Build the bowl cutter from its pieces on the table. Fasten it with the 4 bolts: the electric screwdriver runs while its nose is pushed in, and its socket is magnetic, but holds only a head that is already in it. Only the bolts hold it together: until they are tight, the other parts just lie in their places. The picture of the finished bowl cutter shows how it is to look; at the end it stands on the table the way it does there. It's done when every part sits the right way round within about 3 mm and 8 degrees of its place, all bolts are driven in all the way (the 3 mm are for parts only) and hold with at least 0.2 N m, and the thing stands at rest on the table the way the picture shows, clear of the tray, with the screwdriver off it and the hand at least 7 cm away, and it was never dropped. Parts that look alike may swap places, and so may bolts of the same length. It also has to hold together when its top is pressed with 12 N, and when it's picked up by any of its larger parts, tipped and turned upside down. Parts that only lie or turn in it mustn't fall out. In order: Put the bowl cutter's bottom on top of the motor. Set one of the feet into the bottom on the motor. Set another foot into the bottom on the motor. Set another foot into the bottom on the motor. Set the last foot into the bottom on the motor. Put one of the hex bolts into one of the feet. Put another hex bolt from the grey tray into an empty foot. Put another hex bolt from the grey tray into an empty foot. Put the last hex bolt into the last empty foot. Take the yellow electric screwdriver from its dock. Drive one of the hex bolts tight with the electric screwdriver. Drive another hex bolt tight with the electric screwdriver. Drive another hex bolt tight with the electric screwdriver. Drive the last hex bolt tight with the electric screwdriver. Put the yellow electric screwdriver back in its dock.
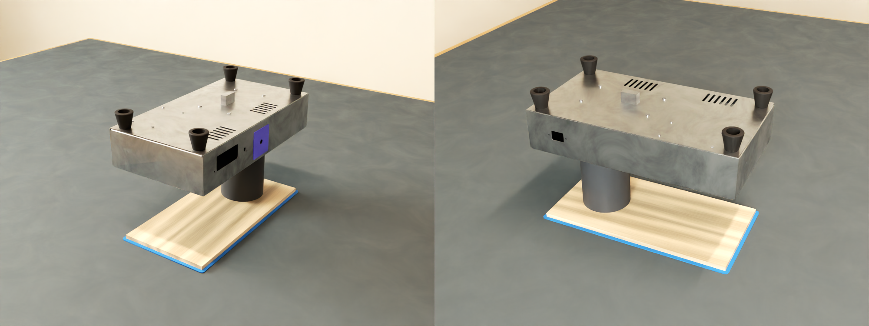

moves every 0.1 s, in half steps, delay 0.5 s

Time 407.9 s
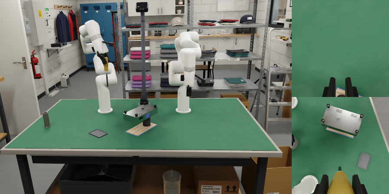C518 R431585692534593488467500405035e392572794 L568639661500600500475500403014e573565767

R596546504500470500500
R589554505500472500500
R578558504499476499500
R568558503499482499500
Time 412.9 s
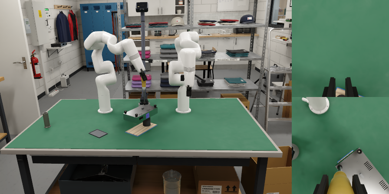C518 R493618695536593507524499403035e401563771 L568639661500600500475500403014e573565767

hold
R500500500
hold
R499502501
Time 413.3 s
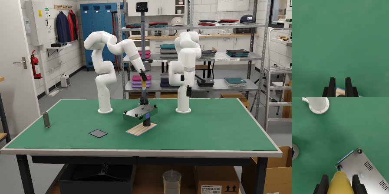C518 R493618695536593508524499403035e401563771 L568639661500600500475500403014e573565767

hold
R500502500
hold
hold
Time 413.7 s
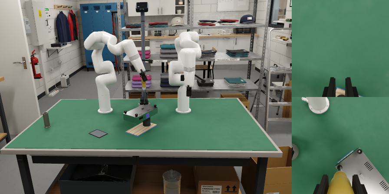C518 R494619695536593507524499403035e401563771 L568639661500600500475500403014e573565767

hold
hold
hold
hold
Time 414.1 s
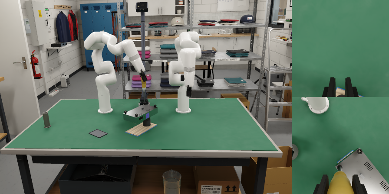C518 R493619695536593507524498403035e400563771 L568639661500600500475500403014e573565767

hold
hold
hold
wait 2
R500500503
